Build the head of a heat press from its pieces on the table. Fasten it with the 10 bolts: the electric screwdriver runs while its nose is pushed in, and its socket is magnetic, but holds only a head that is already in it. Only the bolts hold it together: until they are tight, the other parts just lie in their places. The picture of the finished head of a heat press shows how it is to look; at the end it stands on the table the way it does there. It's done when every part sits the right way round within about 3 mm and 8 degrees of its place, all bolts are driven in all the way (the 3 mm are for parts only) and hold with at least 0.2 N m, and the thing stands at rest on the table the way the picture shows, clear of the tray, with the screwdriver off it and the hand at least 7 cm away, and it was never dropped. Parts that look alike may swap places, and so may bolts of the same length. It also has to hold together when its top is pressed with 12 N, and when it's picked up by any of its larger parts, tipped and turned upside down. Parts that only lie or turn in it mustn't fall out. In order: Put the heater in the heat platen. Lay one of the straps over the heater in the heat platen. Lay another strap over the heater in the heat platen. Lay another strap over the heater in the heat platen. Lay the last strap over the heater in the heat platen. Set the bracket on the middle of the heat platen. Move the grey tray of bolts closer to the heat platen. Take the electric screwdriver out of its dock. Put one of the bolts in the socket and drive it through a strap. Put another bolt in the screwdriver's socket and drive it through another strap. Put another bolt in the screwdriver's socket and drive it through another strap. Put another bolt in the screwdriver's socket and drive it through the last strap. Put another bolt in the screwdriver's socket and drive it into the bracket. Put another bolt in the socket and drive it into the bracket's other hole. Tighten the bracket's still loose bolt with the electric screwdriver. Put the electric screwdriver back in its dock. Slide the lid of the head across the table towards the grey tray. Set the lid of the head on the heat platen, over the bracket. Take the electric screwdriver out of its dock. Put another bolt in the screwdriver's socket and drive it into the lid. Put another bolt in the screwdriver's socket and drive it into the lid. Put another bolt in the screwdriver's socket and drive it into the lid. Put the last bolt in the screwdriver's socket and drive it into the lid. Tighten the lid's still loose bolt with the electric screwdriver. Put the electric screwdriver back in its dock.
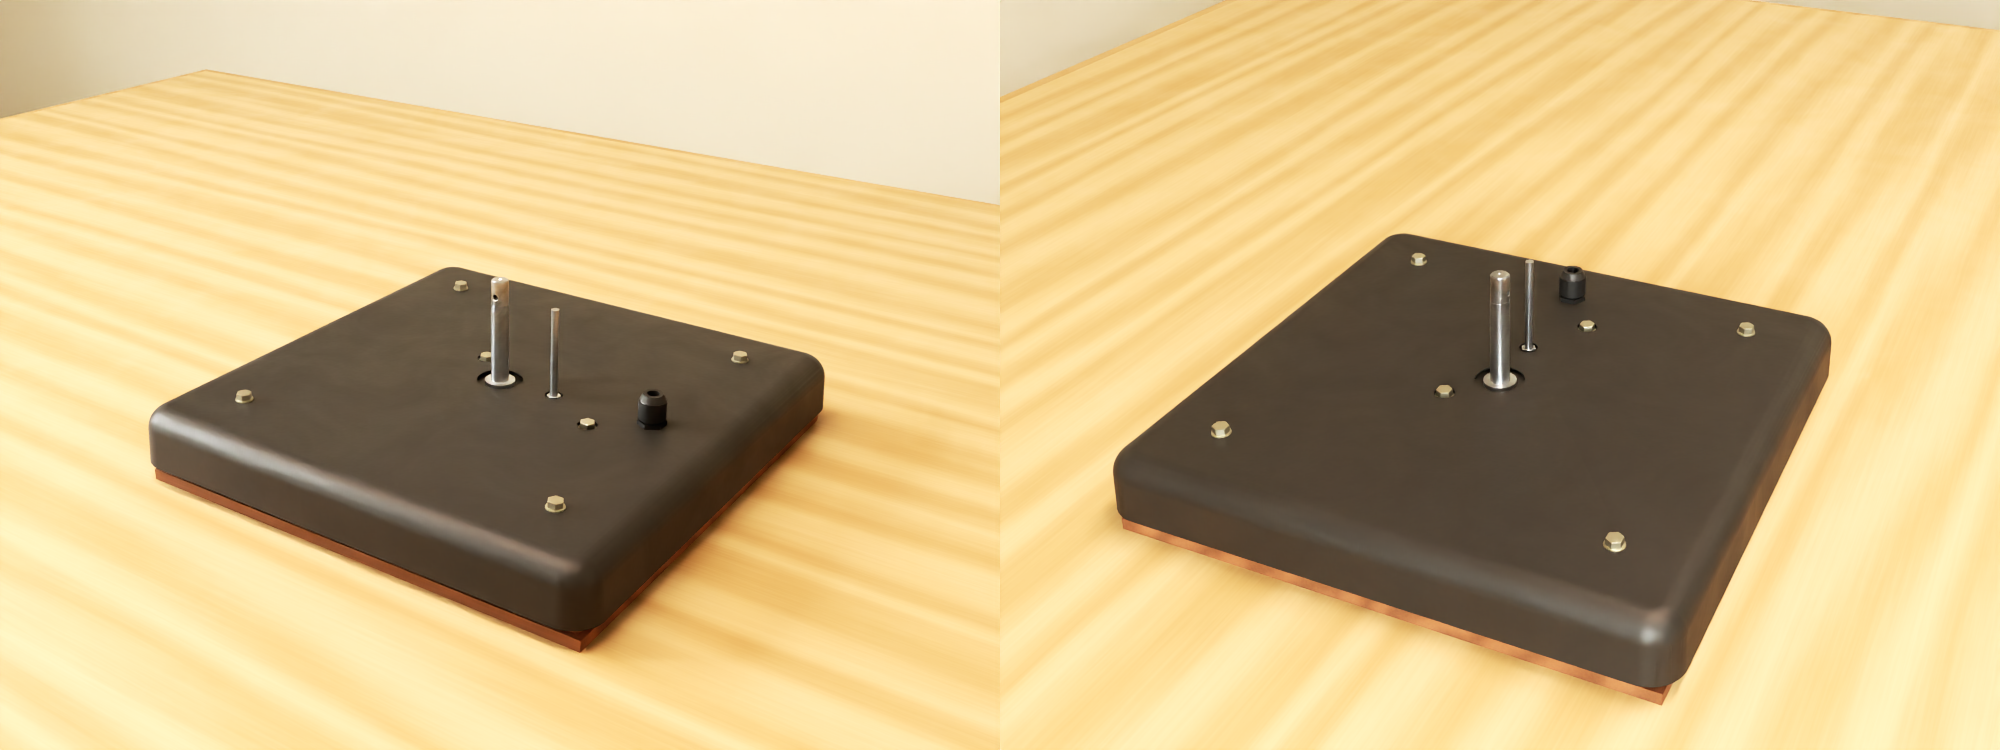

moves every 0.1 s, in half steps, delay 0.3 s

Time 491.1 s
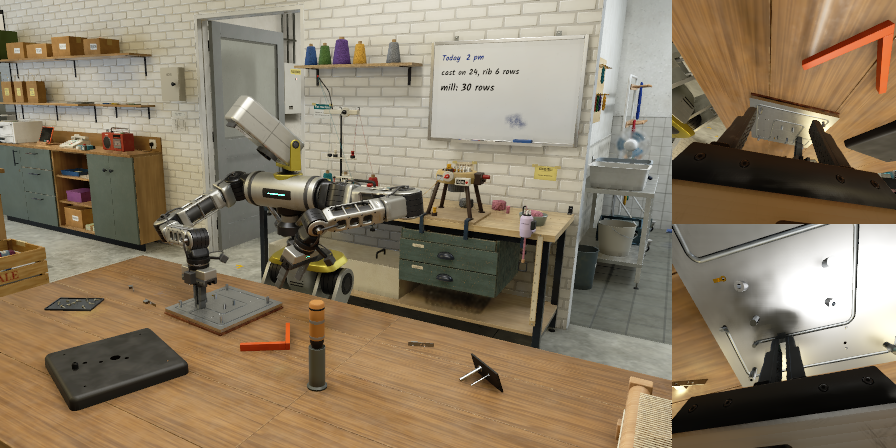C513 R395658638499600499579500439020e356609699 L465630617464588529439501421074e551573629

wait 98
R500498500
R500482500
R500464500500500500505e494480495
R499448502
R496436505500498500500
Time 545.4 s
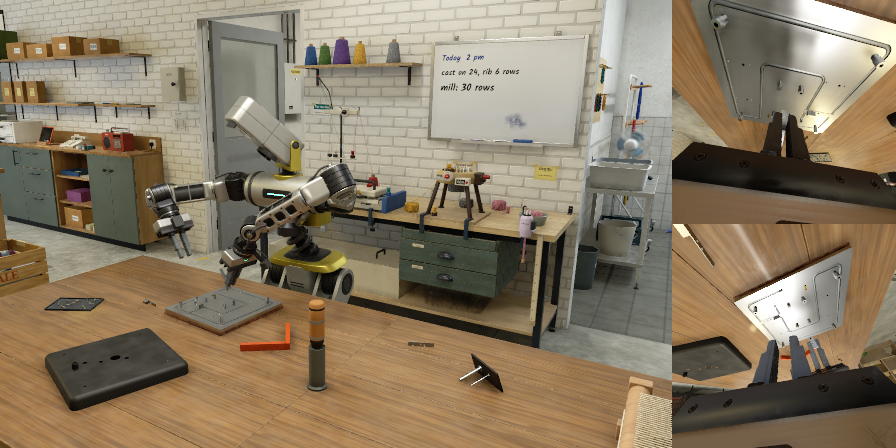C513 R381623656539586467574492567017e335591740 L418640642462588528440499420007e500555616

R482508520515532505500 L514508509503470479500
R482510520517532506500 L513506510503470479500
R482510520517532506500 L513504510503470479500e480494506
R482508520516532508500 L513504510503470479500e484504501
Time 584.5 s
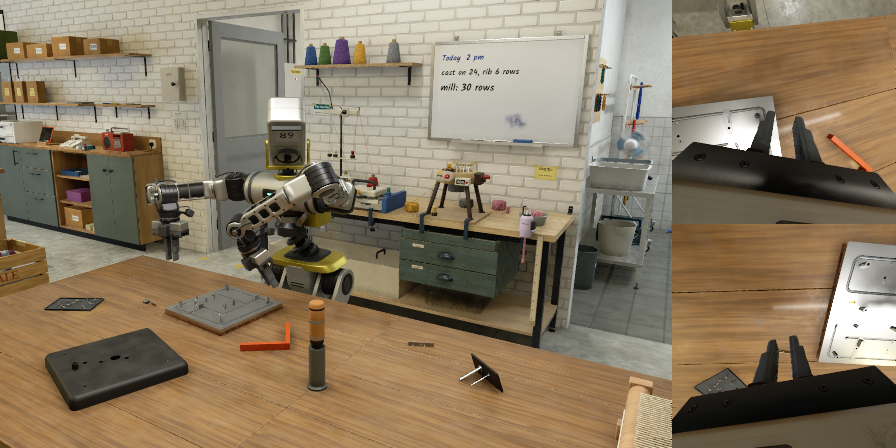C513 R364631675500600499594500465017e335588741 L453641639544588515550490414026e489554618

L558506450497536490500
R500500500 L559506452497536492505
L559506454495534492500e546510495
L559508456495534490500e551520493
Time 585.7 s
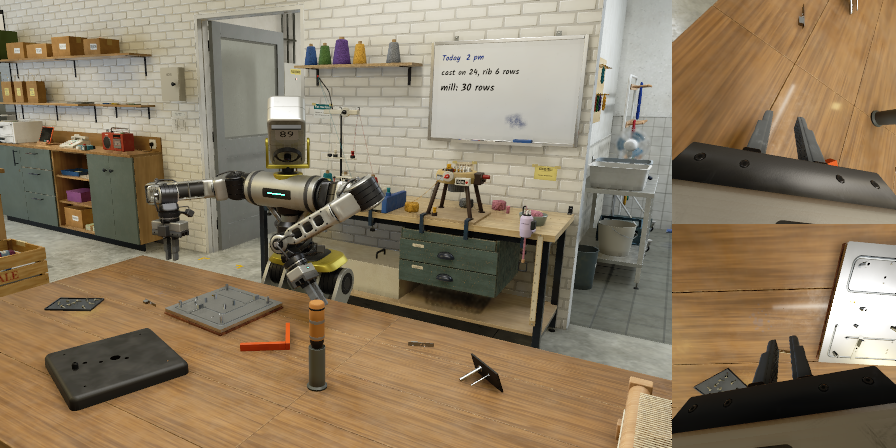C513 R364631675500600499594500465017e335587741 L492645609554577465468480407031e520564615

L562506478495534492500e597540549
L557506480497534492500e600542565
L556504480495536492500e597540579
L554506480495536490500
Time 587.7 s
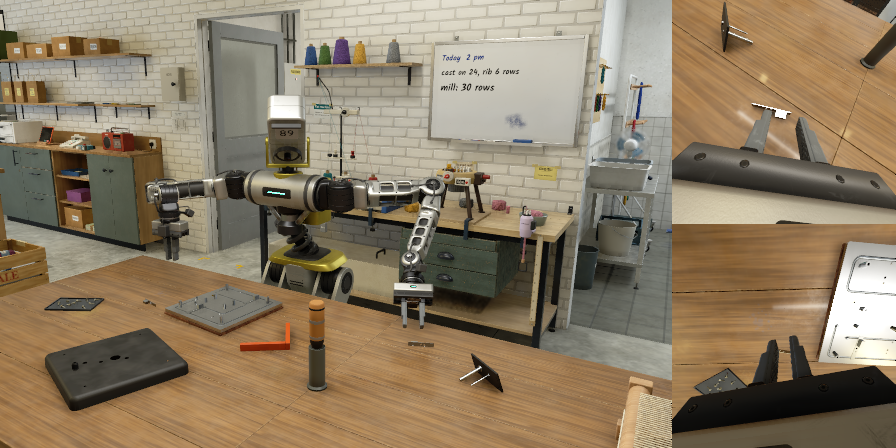C513 R364631675500600499594500465017e335586741 L554653593491557418401500511035e579576689

hold
L500500500
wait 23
L500502498500500500497
L499514490500500500507
L497526482500498500506
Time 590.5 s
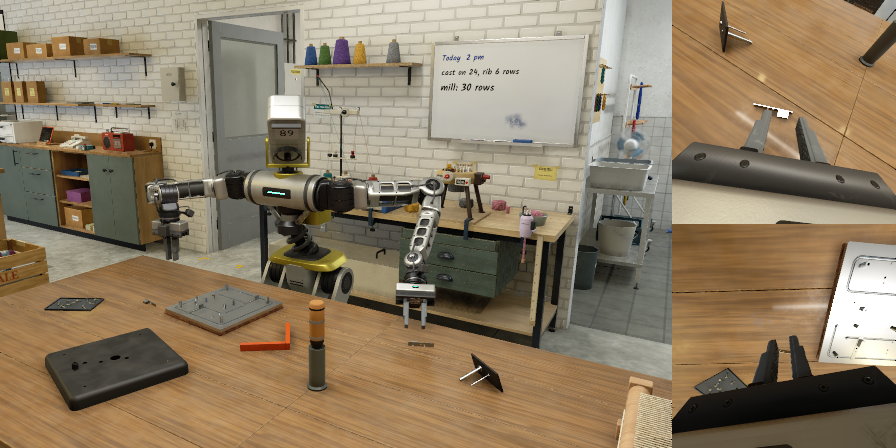C513 R364631675500600499594500465017e335586741 L554653593490557419401500512035e579576690

L496528478
L497526478
L497522480
L497514484
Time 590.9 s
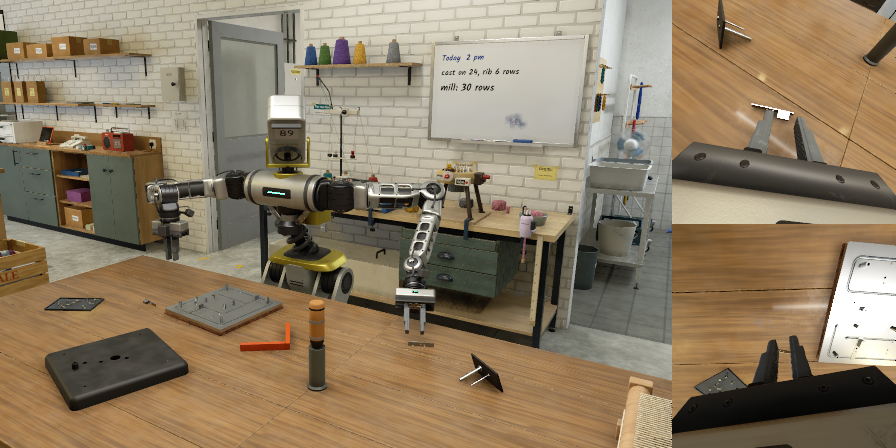C513 R364631675500600499594500465017e335586741 L554657590490557419401500512030e579579688

L499506492
L498502498
hold
L500502500500500500470
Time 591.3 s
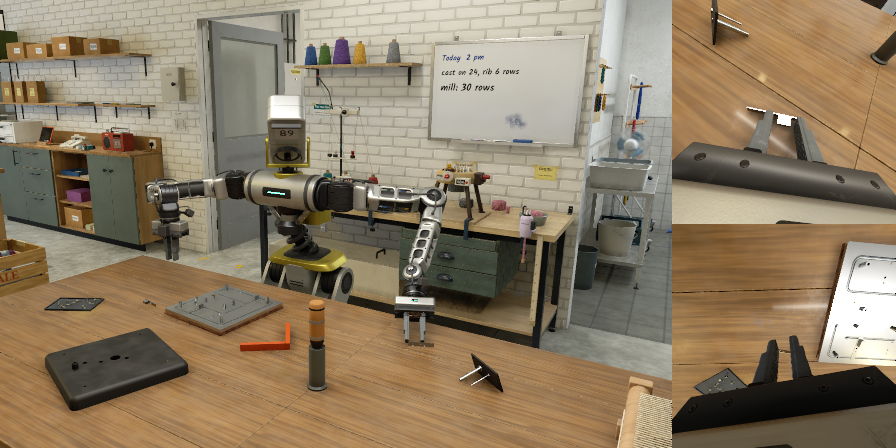C513 R364631675500600499594500465017e335586741 L553661586491557419401500511030e579583683

hold
hold
hold
hold
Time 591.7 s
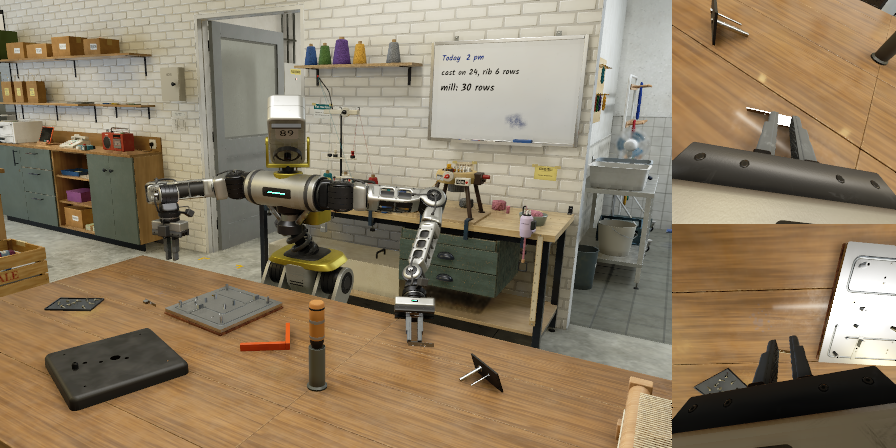C513 R364631676500600499594500465017e335586741 L553661586491557418401500511017e579584682

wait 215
R494500504 L500494500
R481500511 L500476500
R464500522 L496456500500498502500
R443498536 L488444497499494508500
R431498543 L476446494501488514500
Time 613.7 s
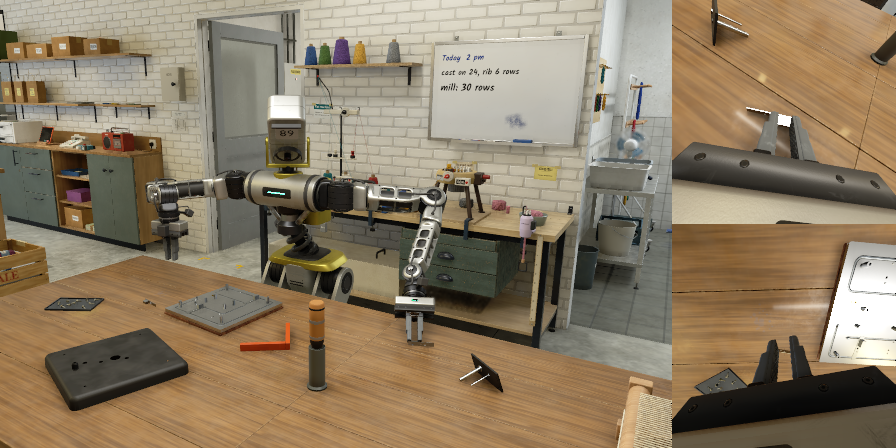C513 R363631676500600499594500466017e335586741 L553660586491557419401500511017e579583682

R427500543 L466464496503482520500
R433500538 L460480497502478524500
R450500529 L460486497502476526500
R469500518 L460488497502476526500e501516490
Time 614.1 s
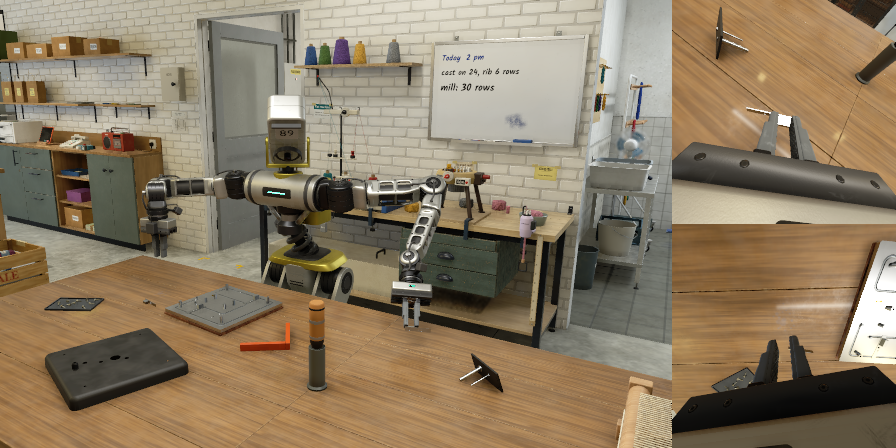C513 R350631684500600499594500465017e335585753 L549649585492557419400492505017e579574682

R485500509 L458488497502476528500
L456488497502476528500
L456488497504476526500
L456488497504476526500
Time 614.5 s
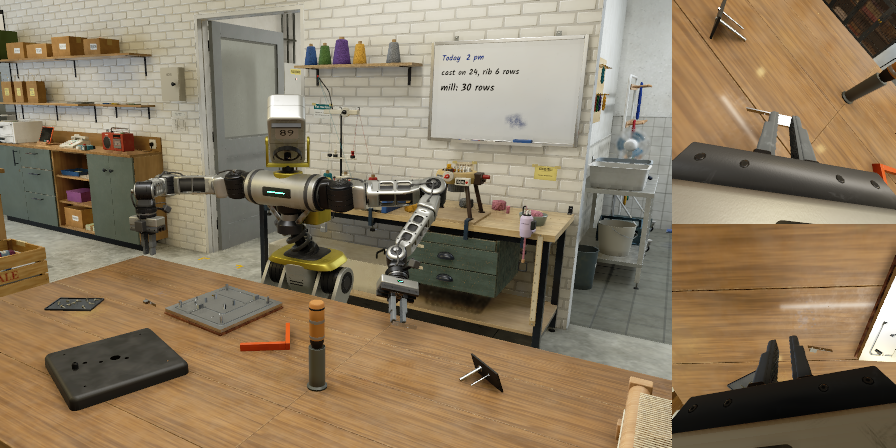C513 R341631690500600499594500465017e337583762 L540646585495558418405472486017e579574679

L458488497502476526500
L458488499502476526500
L456486499504478526500
L456486499504478526500
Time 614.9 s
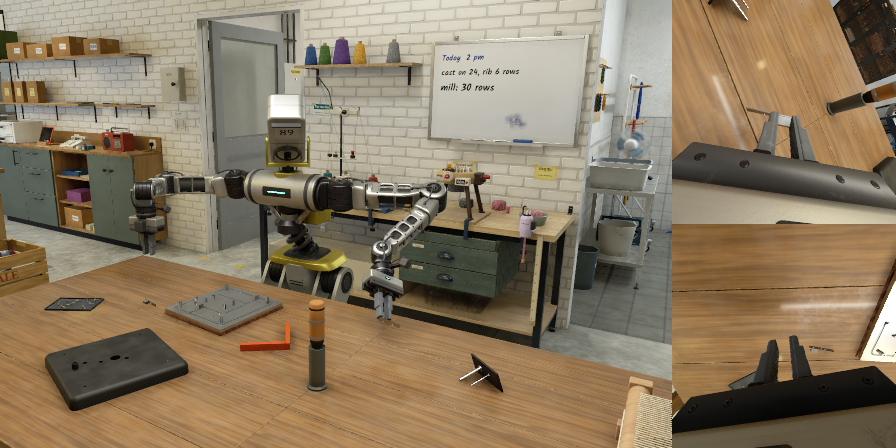C513 R340631690500600499594500465017e337582762 L530643584498559419417454468017e578578674

L458488499502476526500
L458490499502474526500
L456490501502474526500
L456490501502476526500
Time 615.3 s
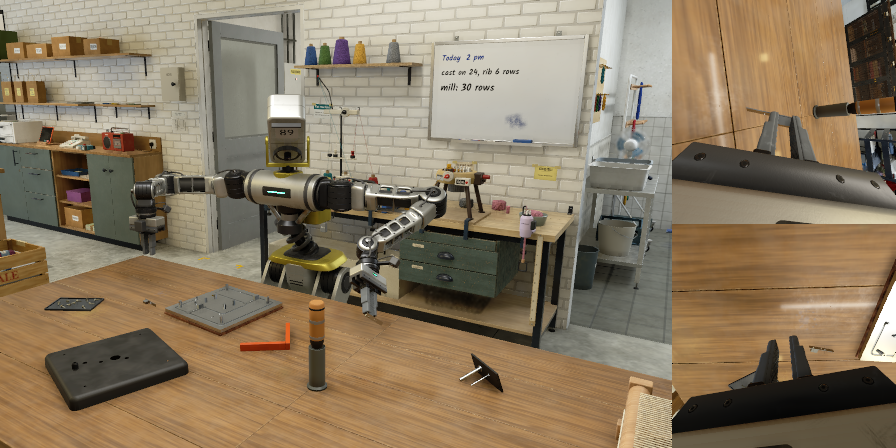C513 R340631690500600499594500465017e337582762 L521640584500561421435439453017e577580667

L456492501502476524500
L456496503502474524500
L456498503500472524500
L456498505501472522500
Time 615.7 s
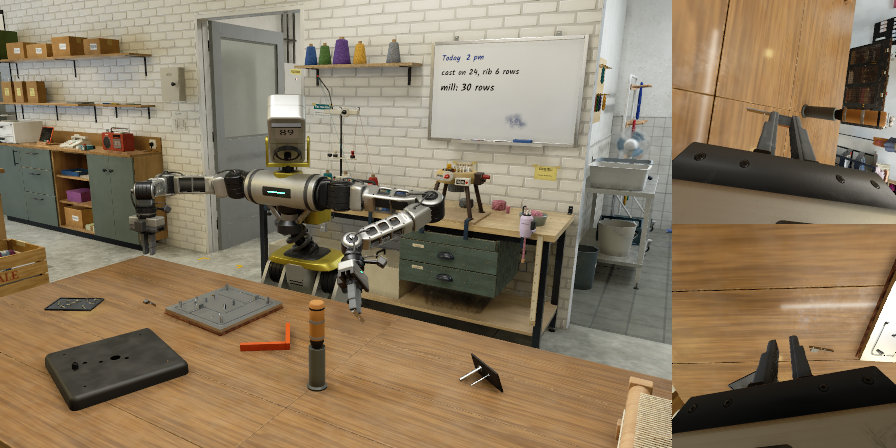C513 R340631690500600499594500465017e337582762 L511638584503563422459430442017e573581657

L455500507503472522500
L455502507502472524500
L458502505500472524500
L458502505500474524500
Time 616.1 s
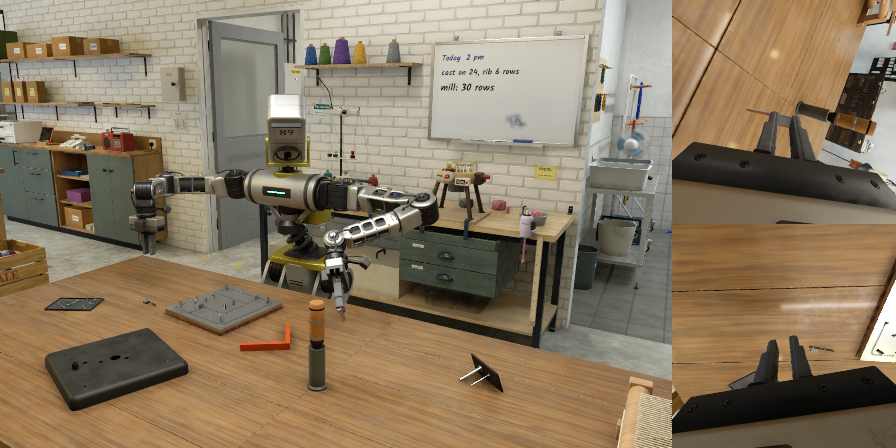C513 R340631690500600499594500465017e337582762 L501638585508564424485425435017e565580643

L455502507502474524500
L455502509503472522500
L455502507501472522500e447496458
L456502505500472524500
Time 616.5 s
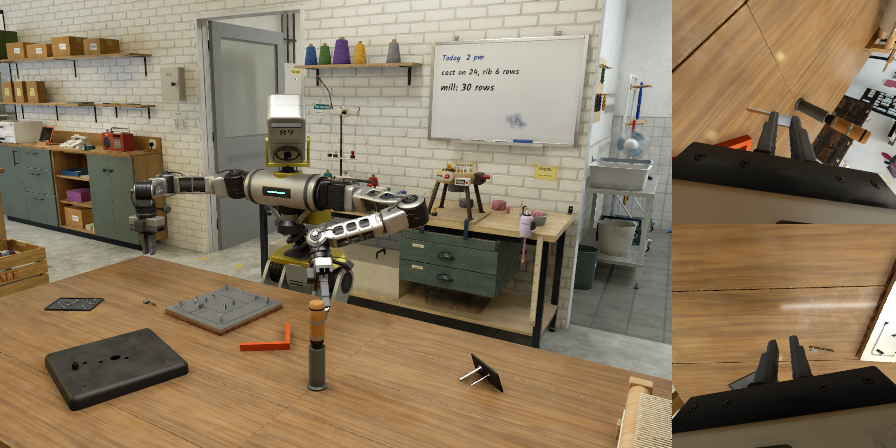C513 R340631690500600499594500465017e337582762 L492638587512567427513426434017e556580632

L455500507500472524500
L453500511501472522500
L455500511499472520500
L457500513499470520500e443504476
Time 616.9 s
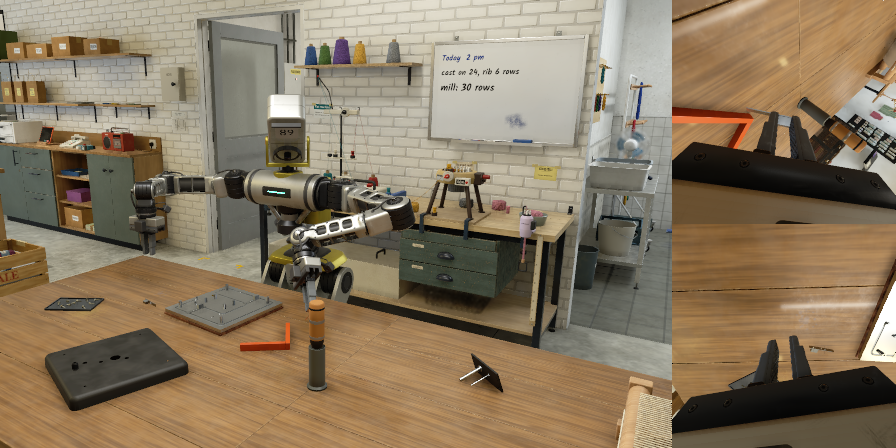C513 R340631690500600499594500465017e337582762 L482638588515570430540431440017e544579623

Re500502498 L455500517499470520500
L455502517499470520500e439510480
Re500506498 L457502517497470518500
L457496519497468516500e439510486
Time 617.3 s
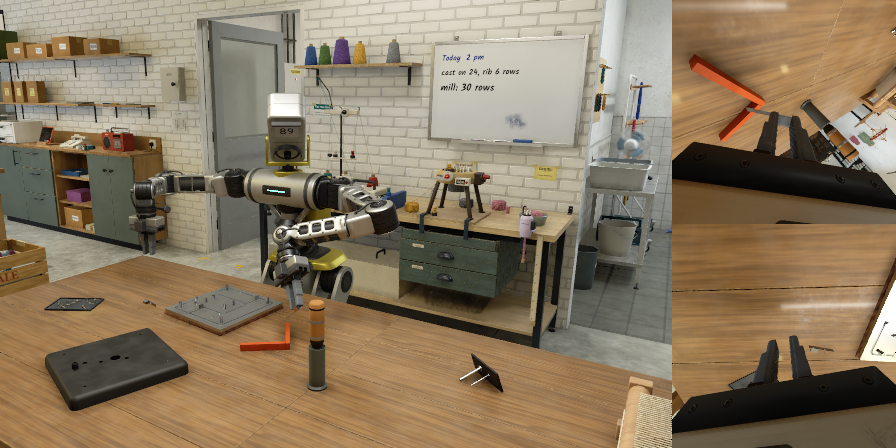C513 R340631690500600499594500465017e337582762 L472638591520572434563439452017e532581617

Re500490500 L454500521497468518500e437510490
L454504523497468518500e436496492
L454498521497470518500e434478494
Re500502500 L454504521497470516500e434476498
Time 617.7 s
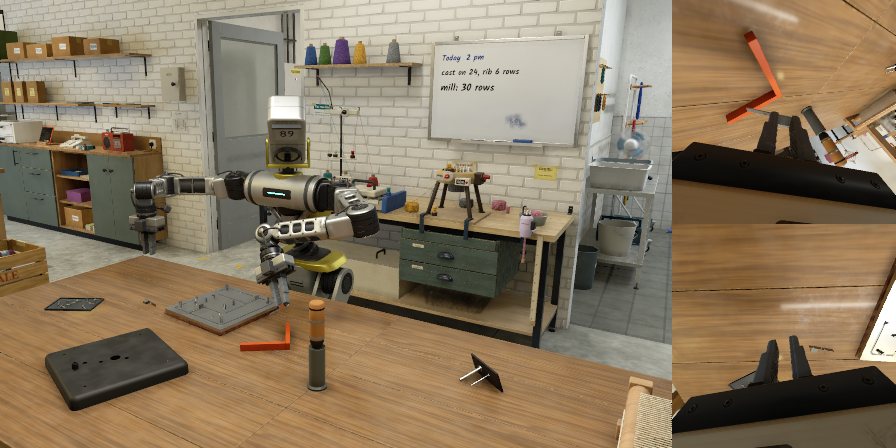C513 R341631690500600499594500465017e337583762 L462639596525574438580448471017e518583613

L452500521497468518500e434474502
Re500494500 L452500523497468518500e435470506
L454504525495468516500e433474510
R500500500 L452502525493468514500e433476513
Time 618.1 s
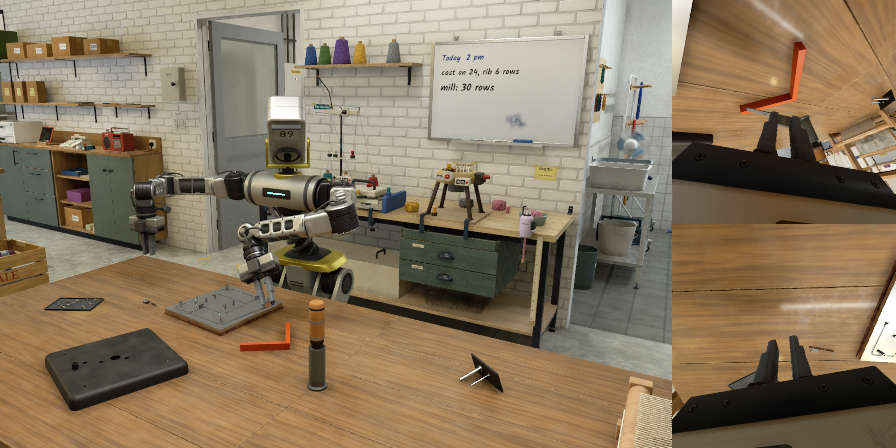C513 R340631690500600499594500465017e337583762 L451639600530576442591459493017e504580612

L452502527493468514500e431474517
L454508531491468513500e428476523
L454510533489468511500e426482527
L452512535489468511500
